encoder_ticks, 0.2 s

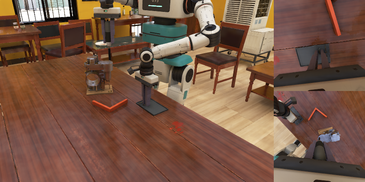R joints 100 18 -88 84 -81 95 37, 481 -46 297, 0 1 -100, 50 -86 0, 30. L joints 63 39 -87 85 -109 76 36, 473 218 16, -4 0 -100, -20 -98 0, 13. Torso joints 409. Base. Camera 1214 818 553, -67 -60 -44, -67 74 1
3182,2247,1044,3009,1123,3129,2473,30,2767,2489,1060,3018,809,2917,2461,13,409,0,0,2048

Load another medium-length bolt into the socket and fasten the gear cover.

3181,2247,1044,3009,1123,3128,2473,0,2767,2489,1060,3018,808,2917,2461,13,409,0,0,2048
